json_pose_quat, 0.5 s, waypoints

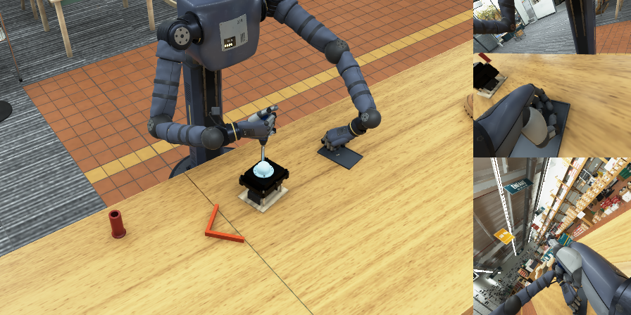R 527 -141 324, -24 96 12, 97 22 13, 0, tips 68 94 79, 21 38 76, 6 30 66, -11 29 65, -28 40 74. L 535 169 4, -17 11 -98, 62 79 -2, 2, tips 17 -35 106, 18 -60 108, 6 -44 74, -10 -40 66, -21 -39 59. Base. Camera 1607 -1094 1415, -60 44 -67, 60 80 -1
{"right": {"position": [0.527, -0.141, 0.324], "rotation": [0.557, -0.375, -0.548, -0.498], "gripper": 0.000, "thumb": [0.068, 0.094, 0.079], "index": [0.021, 0.038, 0.076], "middle": [0.006, 0.030, 0.066], "ring": [-0.011, 0.029, 0.065], "little": [-0.028, 0.040, 0.074]}, "left": {"position": [0.535, 0.169, 0.004], "rotation": [0.099, -0.326, -0.940, -0.026], "gripper": 0.002, "thumb": [0.017, -0.035, 0.106], "index": [0.018, -0.060, 0.108], "middle": [0.006, -0.044, 0.074], "ring": [-0.010, -0.040, 0.066], "little": [-0.021, -0.039, 0.059]}, "base": [0.000, 0.000, 0.000]}

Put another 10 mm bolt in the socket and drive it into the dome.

{"right": {"position": [0.527, -0.141, 0.325], "rotation": [0.556, -0.376, -0.550, -0.497], "thumb": [0.064, 0.096, 0.080], "index": [0.021, 0.038, 0.071], "middle": [0.005, 0.031, 0.060], "ring": [-0.011, 0.030, 0.060], "little": [-0.028, 0.041, 0.072]}, "left": {"position": [0.535, 0.169, -0.004], "rotation": [0.099, -0.334, -0.937, -0.027], "gripper": 0.000, "thumb": [0.017, -0.037, 0.107], "index": [0.018, -0.056, 0.108]}}
